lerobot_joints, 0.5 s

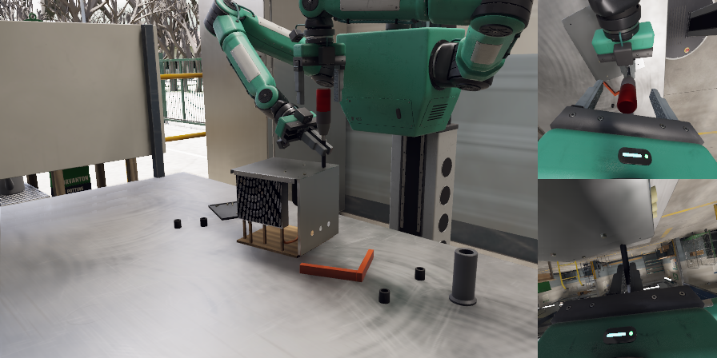R joints 115 17 -133 112 -117 -13 -141, 500 108 232, 0 87 -49, -100 4 6, 10. L joints 110 33 -91 109 -71 94 147, 504 97 353, -1 0 -100, -94 33 0, 86. Torso joints 615. Camera 1343 864 438, -64 -73 -24, -75 67 -3
{"right_j1.pos": 115.2, "right_j2.pos": 17.2, "right_j3.pos": -132.8, "right_j4.pos": 111.5, "right_j5.pos": -116.9, "right_j6.pos": -12.9, "right_j7.pos": -141.1, "right_grip.pos": 9, "left_j1.pos": 109.6, "left_j2.pos": 33.2, "left_j3.pos": -90.7, "left_j4.pos": 109.2, "left_j5.pos": -71.1, "left_j6.pos": 93.9, "left_j7.pos": 147.1, "left_grip.pos": 78, "t1.pos": 615.1}

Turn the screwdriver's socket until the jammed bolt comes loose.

{"right_j1.pos": 120.9, "right_j2.pos": 5.7, "right_j3.pos": -144.4, "right_j4.pos": 99.6, "right_j5.pos": -136.4, "right_j6.pos": -41.2, "right_j7.pos": -127.3, "right_grip.pos": 0, "left_j1.pos": 109.5, "left_j2.pos": 33.2, "left_j3.pos": -90.7, "left_j4.pos": 109.2, "left_j5.pos": -71.2, "left_j6.pos": 93.8, "left_j7.pos": 147.1, "left_grip.pos": 78, "t1.pos": 615.4}
